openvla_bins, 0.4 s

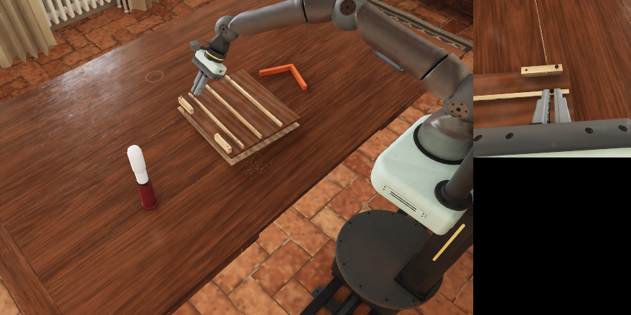R -133 -222 1328, -47 77 43, -60 -64 48, 6. Base. Camera 963, 0 -63 -77

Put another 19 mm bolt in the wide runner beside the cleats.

127 129 130 128 128 128 0 128 128 128
